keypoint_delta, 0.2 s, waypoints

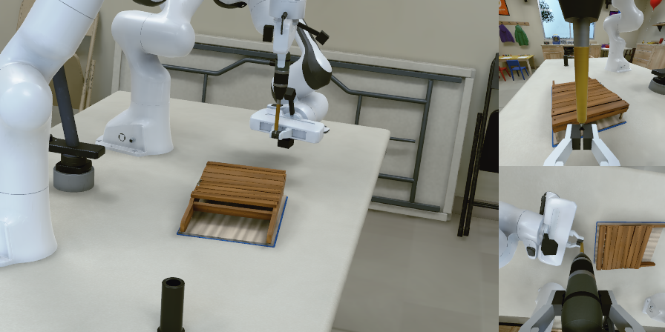R 115 414 1940, 0 100 1, -14 1 -99, 37. L 119 612 1950, -44 7 -89, -90 0 44, 2. Camera 751, 3 34 94, 100 -8 0

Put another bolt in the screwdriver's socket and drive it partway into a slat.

R500501500495500465505499535 L500494500496500502504500498
